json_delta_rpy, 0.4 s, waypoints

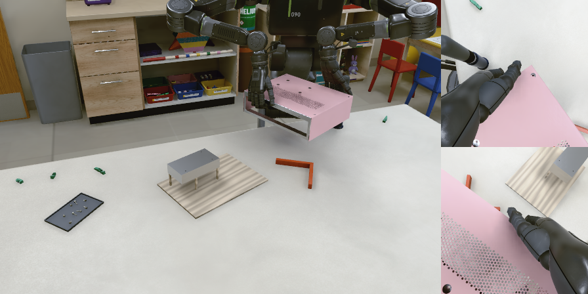R 343 -138 181, -21 53 -82, 73 -47 -49, 0, tips 64 96 79, 23 74 100, 5 73 104, -13 68 100, -31 63 86. L 335 69 193, 62 -32 -72, 40 -66 64, 0, tips 63 -96 79, 23 -75 100, 5 -73 104, -12 -68 99, -31 -64 87. Base. Camera 1681 -294 792, -85 -2 -52, -3 100 0

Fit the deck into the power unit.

{"right": {"position": {"x": -47.9, "y": -74.6, "z": 4.2}, "rotation": {"roll": -0.9, "pitch": 0.0, "yaw": -5.5}, "thumb": {"thumb_x": 0.0, "thumb_y": 0.1, "thumb_z": -0.1}, "index": {"index_x": 0.3, "index_y": -1.4, "index_z": -0.3}, "middle": {"middle_x": 0.0, "middle_y": -0.1, "middle_z": -0.1}, "ring": {"ring_x": 0.0, "ring_y": -0.1, "ring_z": -0.1}, "little": {"little_x": 0.3, "little_y": -1.1, "little_z": -0.6}}, "left": {"position": {"x": -28.9, "y": -72.9, "z": 0.9}, "rotation": {"roll": 0.3, "pitch": 0.8, "yaw": -5.5}, "thumb": {"thumb_x": 0.0, "thumb_y": 0.1, "thumb_z": 0.0}, "index": {"index_x": 0.0, "index_y": 1.6, "index_z": -0.2}, "middle": {"middle_x": 0.0, "middle_y": 0.1, "middle_z": -0.1}, "ring": {"ring_x": 0.0, "ring_y": 0.1, "ring_z": -0.1}, "little": {"little_x": 0.8, "little_y": 1.2, "little_z": -0.5}}}
